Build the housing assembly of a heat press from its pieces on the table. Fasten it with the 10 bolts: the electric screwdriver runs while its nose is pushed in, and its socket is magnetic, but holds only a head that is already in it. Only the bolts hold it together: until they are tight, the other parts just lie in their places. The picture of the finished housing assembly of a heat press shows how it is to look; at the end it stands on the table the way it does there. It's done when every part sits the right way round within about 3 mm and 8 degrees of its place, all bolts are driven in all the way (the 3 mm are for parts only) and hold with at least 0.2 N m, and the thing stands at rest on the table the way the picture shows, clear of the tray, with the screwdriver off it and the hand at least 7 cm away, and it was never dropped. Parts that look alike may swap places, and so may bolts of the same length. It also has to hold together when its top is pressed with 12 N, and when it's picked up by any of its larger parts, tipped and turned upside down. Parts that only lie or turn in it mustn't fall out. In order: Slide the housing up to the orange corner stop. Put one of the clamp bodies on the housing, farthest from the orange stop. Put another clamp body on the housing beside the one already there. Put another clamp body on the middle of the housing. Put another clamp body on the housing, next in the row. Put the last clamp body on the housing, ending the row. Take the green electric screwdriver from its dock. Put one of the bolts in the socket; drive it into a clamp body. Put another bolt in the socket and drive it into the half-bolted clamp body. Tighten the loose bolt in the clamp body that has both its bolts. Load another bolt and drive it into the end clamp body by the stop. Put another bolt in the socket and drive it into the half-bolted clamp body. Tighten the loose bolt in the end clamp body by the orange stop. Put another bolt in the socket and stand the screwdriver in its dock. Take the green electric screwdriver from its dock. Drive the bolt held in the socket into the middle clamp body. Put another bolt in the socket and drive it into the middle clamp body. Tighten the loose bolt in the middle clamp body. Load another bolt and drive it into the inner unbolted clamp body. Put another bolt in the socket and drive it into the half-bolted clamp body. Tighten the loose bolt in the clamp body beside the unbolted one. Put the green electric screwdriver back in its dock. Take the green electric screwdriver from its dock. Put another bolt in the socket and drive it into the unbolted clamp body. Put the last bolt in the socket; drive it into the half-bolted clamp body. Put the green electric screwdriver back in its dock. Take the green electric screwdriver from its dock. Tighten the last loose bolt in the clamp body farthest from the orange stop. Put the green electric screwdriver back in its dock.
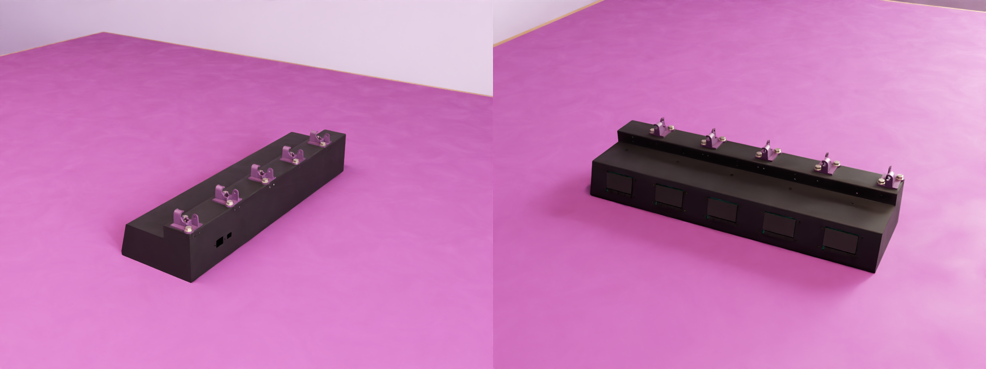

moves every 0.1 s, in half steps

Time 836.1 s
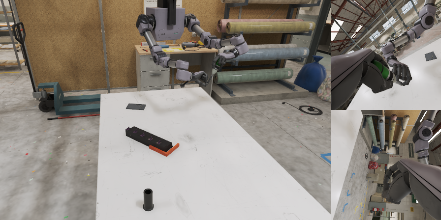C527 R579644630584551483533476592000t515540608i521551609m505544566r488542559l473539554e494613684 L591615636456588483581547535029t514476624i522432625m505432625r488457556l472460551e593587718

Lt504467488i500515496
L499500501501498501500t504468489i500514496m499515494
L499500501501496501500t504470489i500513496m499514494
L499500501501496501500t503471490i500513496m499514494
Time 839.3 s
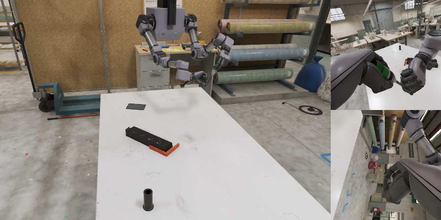C527 R579644630584551483533476592000t515540608i521551609m505544566r488542559l473539554e494613684 L591616636456588480496520598029t515476624i522432625m505432625r488457556l472460551e572614729

Lt504465486i500516495m499517493
L500498500i500516495m499517493
Li500516495m499517493
L499496499i500516495
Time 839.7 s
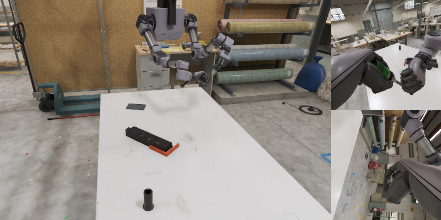C527 R579644630584551483533476592000t515540608i521551609m505544566r488542559l473539554e494613684 L591615636456588480496520598029t514476624i522432625m505432625r488457556l472460551e572614729

L500496497t505466487i500516495m499517493
L501494499t505467488i500515496m499517493
L503494500t505468489i500515496m499516494
Li500514496m499516494
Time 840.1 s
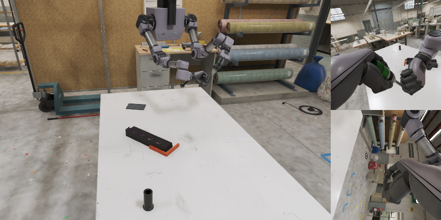C527 R579644630585551483532476592000t515540608i521551609m505544566r488542559l473539554e494613684 L591615636456588480497520598029t515476624i522432626m505432625r488457556l472460551e572614728

Lt504470489i500514496m499515494
Lt503471490i500514496m499515494
Li500513496m499514494
Li500514496m499515494
Li500514496m499515494
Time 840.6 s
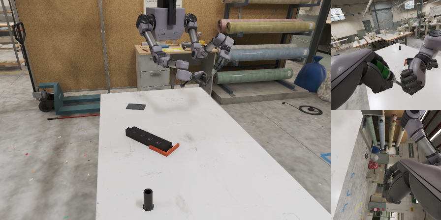C527 R579644630584551483533476592000t515540608i521551609m505544566r488542559l473539554e494613684 L591615636456588480497520598029t515476624i522432625m505432625r488457556l472460551e572614728

Lt504470490i500514496m499515494
Li500514496m499515494
Li500514496m499515494
Li500514496m499515494
Rt501503499i500498499m500500499r500500499l500500499 Li500514496m499515494
Rt501502499 Li500514496m499515494
R500502497i500499499m500499500r500499500l500500501 Li500514496m499515494
Rm500500502r500499501 Li500514496m499515494
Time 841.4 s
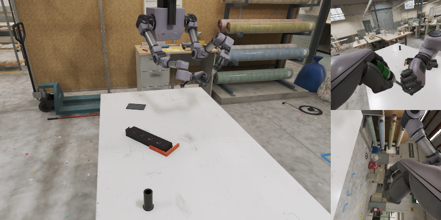C527 R579644630584551483533476592000t515540608i521551609m505544566r488541559l473539554e494613683 L591615636456588480497520598029t515476624i522432625m505432625r488457556l472460551e572614728

R500504497m500500502r500500502 Li500514496m499515494
R497508497t501501499m500500502r500500502 Li500514496m499515494
R493512496l500500501 Li500514496m499515494
R490516496i500499500m500500501 Li500514496m499515494
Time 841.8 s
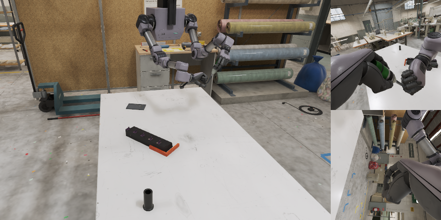C527 R578646629584551483533476592000t516541607i521551609m505544568r488541561l473539555e494612683 L591615636456588480497520598029t515476624i522432625m505432625r488457556l472460551e572614728

R490522496m500500501r500500501l500499501 Lt504468488i500515495m499516493
R490528493m500500501 Lt504466487i500516495m499517493
R488530492t500501500 Li500516495m499517493
R488528492m500500501 Lt505463485i500518495m499519492
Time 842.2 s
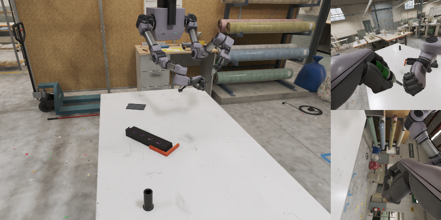C527 R576653628585551483532476592000t516541607i521551609m505544569r488541561l473538556e493611681 L591615636456588480497520598029t515476624i522432625m505432625r488457556l472460551e572614728

R488524495 Li500518495m499519492
R491520498l500500501 Li500518495m499519492
R494514497 Lt504464486i500518495
R497506497r500499501 Lt504466487i500517495m499518493
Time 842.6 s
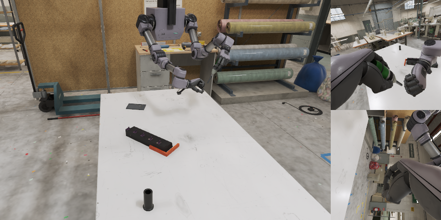C527 R574656627585551483532476592000t516541608i521551609m505544570r489541561l473538556e492609679 L591615636456588480497520598029t515476624i522432626m505432625r488457556l472460551e572614728

Lt504468488i500515495m499517493
Lt504470490i500514496m499515494
Lt504472491i500513496m499515494
Lt504473491i500513496m499514494
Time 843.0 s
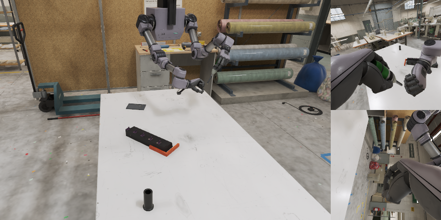C527 R574656627584551483532476592000t516541608i521551609m505544570r489540562l473538556e492609679 L591615636456588480497520598029t514476624i522432625m505432626r488457556l472460551e572614728

Li500513496m499514494
Lt504472491i500513496m499514494
Lt504468489i500515496m499516494
Lt504464486i500518495m499519492
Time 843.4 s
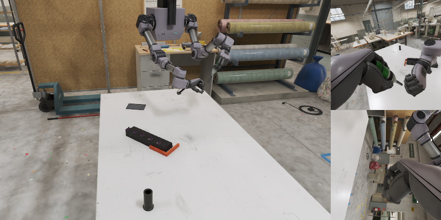C527 R574656627584551483532476592000t516541608i521551609m505544570r489540562l473538556e492609679 L591615636456588480497520598029t515476624i522432625m505432626r488457556l472460551e572614728

Lt504462485i499518495
Lt504463485i500518494
Li500518495
Lt505465486i500517494m499518492
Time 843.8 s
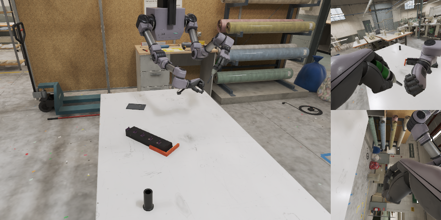C527 R574656627584551483532476592000t516541608i521551609m505544570r489540562l473538556e492609679 L591615636456588480497520598029t514476624i522432625m505432625r488457556l472460551e572614728

Lt505466487i500516495m499518492
Lt505467488i500516495m499517493
Lt505468489i500515496m499516493
Lt505469489i500514496m499516493
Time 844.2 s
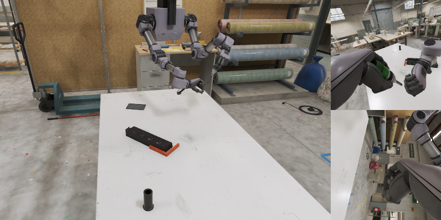C527 R574656627584551483532476592000t516541608i521551609m505544570r489540562l473538556e492609679 L591615636456588480497520598029t515476624i522432625m505432625r488457556l472460551e572614728

Lt504470490i500514496m499516494
Li500514496m499515494
Li500514496m499515494
Li500514496m499515494
Lt504471490i500514496m499515494
Li500514496m499515494
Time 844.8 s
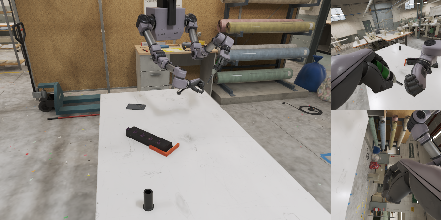C527 R574656627584551483532476592000t516541608i521551609m505544570r489540562l473538556e492609679 L591615636456588480497520598029t515476624i522432625m505432625r488457556l472460551e572614728

Lt504470490i500514496m499515494
Lt504466487i500516495m499517493
Lt504465487i500517495
Li500517495
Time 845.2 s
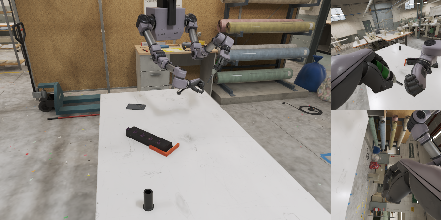C527 R574656627584551483532476592000t516541608i521551609m505544570r489540562l473538556e492609679 L591615636456588480497520598029t515476624i522432625m505432625r488457556l472460551e572614728

Li500517495
Li500517495
Li500516495m499518493
Lt504466487i500516495m499517493
Li500516495
Li500516495
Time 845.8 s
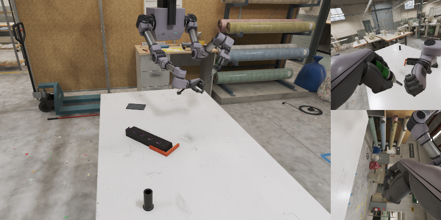C527 R574656627584551483532476592000t516541608i521551609m505544570r489540562l473538556e492609679 L591615636456588480497520598029t514476624i522432625m505432626r488457556l472460551e572614728

Li500516495
Lt505466487i500516495
Li500516495m499518492
Li500516495m499518492
Li500516495
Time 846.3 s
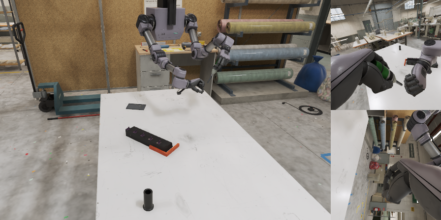C527 R574656627584551483532476592000t516541608i521551609m505544570r489540562l473538556e492609679 L591615636456588480497520598029t515476624i522432625m505432625r488457556l472460551e572614728

Li500516495m499518493
Lt505465487i500516495m499518493
Li500517495
Li500516495m499518492
Lt504467488i500516496m499517493
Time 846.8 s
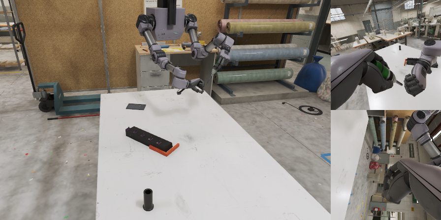C527 R574656627584551483532476592000t516541608i521551609m505544570r489540562l473538556e492609679 L591615636456588480497520598029t515476624i522432625m505432626r488457556l472460551e572614728

Lt504468489i500515496m499516493
Lt504469489i500515496m499516493
Lt504470490i500514496m499515494
Lt503471490i500514496m499515494
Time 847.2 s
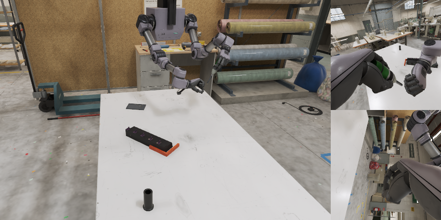C527 R574656627584551483532476592000t516541608i521551609m505544570r489540562l473538556e492609679 L591615636456588480497520598029t515476624i522432626m505432626r488457556l472460551e572614728

Li500514496m499515494
Li500513496m499515494
Lt504469490i500514496m499515494
Lt504469489i500515495m499516493
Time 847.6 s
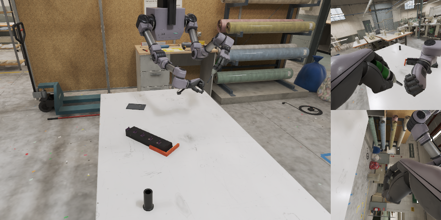C527 R574656627584551483532476592000t516541608i521551609m505544570r489540562l473538556e492609679 L591615636456588480497520598029t515476624i522432626m505432626r488457556l472460551e572614728

Lt504468488i500515495m499516493
Li500515495m499516493
Lt504466488i500516496m499517493
Lt505464486i500517495m499518492
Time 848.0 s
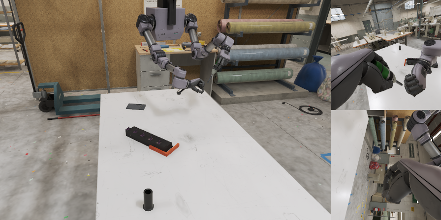C527 R574656627584551483532476592000t516541608i521551609m505544570r489540562l473538556e492609679 L591615636456588480497520598029t515476624i522432625m505432625r488457556l472460551e572614728

Li500517495m499518492
Lt504465487i500516495m499518492
Lt504467488i500516495m499517493
Lt504468488i500515495m499516493
Lt504469489i500514496m499516493
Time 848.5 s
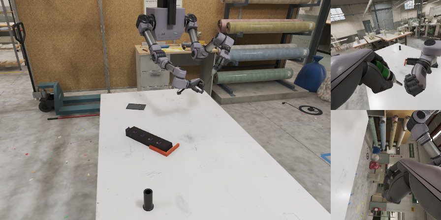C527 R574656627584551483532476592000t516541608i521551609m505544570r489540562l473538556e492609679 L591615636456588480497520598029t515476624i522432625m505432625r488457556l472460551e572614728

Lt504470490i500514496m499515494
Lt504469489i500514496
Li500514496m499515493
Li500514496m499515493
R499500499 Lt504466488i500515496m499517493
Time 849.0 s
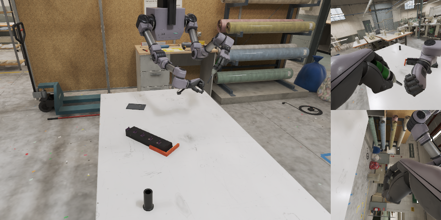C527 R574656627584551483532476592000t516541608i521551609m505544570r489540562l473538556e492609679 L591615636456588480497520598029t515476624i522432625m505432625r488457556l472460551e572614728

R493500499503504500500 L504500501t504467488i500515496
R486502498506510503500 L507502501501498499500i500515495m499516493
R475502501512518505500 L511508502504496496500t504468489i500515496m499516494
R465500500516524503500 L516510503503496494500i500515496m499516494
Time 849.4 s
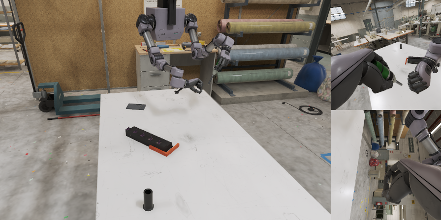C527 R569657627581554478542472586000t516541608i521551609m505544570r489540562l473538556e488615683 L593616636458589481495519598029t514476624i522432625m505432625r488457556l472460551e572614729

R455498500519530503500 L517514505503496494500i500514496m499516494
R453498498519532503500 L517516505504494493500t504470490i500514496m499516494
R453500498519532506500 L517516505504494493500i500514496m499516494
R453502498519532506500 L517516505504494493500t504471490i500514496m499515494
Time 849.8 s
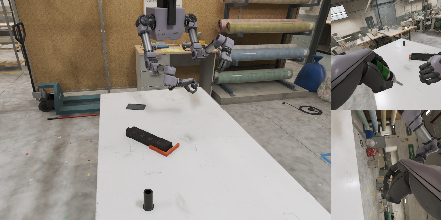C527 R559657626572561468562463569000t516541608i521551609m505544570r489540562l473538556e478627693 L597620637463591482492517598029t515476624i522432626m505432626r488457556l472460551e573615729

R455500500520532505500 L522518506504494493500i500514496m499515494
R453502501520532505500 L522518506504494493500t504470490i500514496m499516494
R456500501519532503500 L520516505505494494500t504467488i500516495m499517493
R457500499517532505500 L519514503505494494500i500516495m499517492
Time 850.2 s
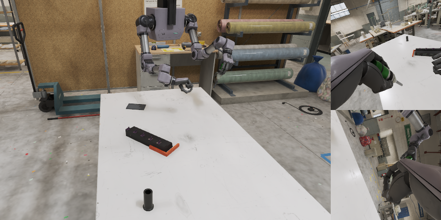C527 R549657626562569462577457547000t516541608i521551609m505544570r489540562l473538556e469634703 L601624638469593483488514598029t515476624i522432625m505432626r488457556l472460551e573616730

R453500498519532506500 L519514503504494493500i500516495m499517492
R453502498519532506500 L520516505504494493500t504466487i500516495m499517492
R453502498519532506500 L520516505504494493500t504465487i500517495m499518493
R457500497520532505500 L520516505504494493500t505464486i500517495m499518492
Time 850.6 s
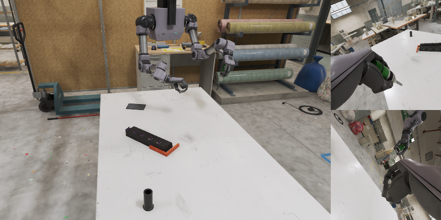C527 R538658626549577459587456520000t516541608i521551609m505544570r489540562l473538556e463637710 L606628640474595485485511598029t515476624i522432625m505432625r488457556l472460551e573616731

R457498497520532505500 L520516505504494493500i500517495m499518492
R456498495519532506500 L522516506504494493500t504466487i500516495
R457500499519532506500 L519516506504494493500t504467488i500516495m499517493
R459502501519532506500 L519516506504494493500t504468488i500515495m499516493
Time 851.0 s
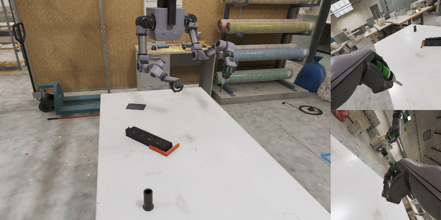C527 R528658625536585462590458492000t516541608i521551609m505544570r489540562l473538556e459639716 L610632641480597487481509598029t515476624i522432625m505432625r488457556l472460551e574617732

R457502499519530506500 L519516506505494494500t504469489i500515496m499516494
R455500497519530506500 L522516506505494494500i500515496m499516494
R454500494519532506500 L519516503504494493500t504465487i500516495m499517493
R454502494519532506500 L519516503504494493500t504467488i500516495m499517493
